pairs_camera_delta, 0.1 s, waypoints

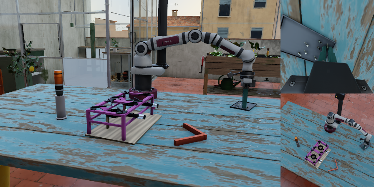R 527 62 1202, -4 99 10, -25 8 -96, 6. Camera 364, 1 -97 -24

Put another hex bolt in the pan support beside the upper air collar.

position x=-50 y=-25 z=-27 rotation rx=-1.2 ry=-3.0 rz=+8.0 grip=-6
